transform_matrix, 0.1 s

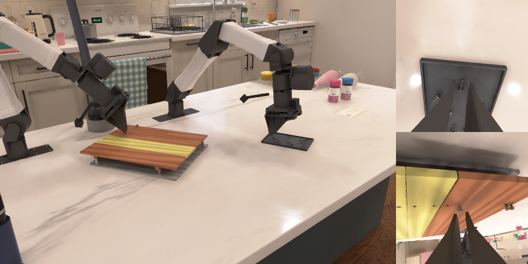R 209 -3 820, 33 61 -72, -87 50 2, 10. L 485 401 788, 12 3 -99, -28 96 0, 16. Camera 1176 -420 1209, -75 55 -37, 60 80 -3
right matrix: -0.370 -0.868 0.330 0.209 -0.622 0.495 0.606 -0.003 -0.690 0.019 -0.724 0.820; gripper: 0.010
left matrix: -0.953 -0.280 0.117 0.485 -0.278 0.960 0.033 0.401 -0.121 -0.001 -0.993 0.788; gripper: 0.016

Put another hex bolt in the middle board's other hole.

left matrix: -0.948 -0.295 0.120 0.484 -0.294 0.955 0.030 0.401 -0.123 -0.007 -0.992 0.783; gripper: 0.012
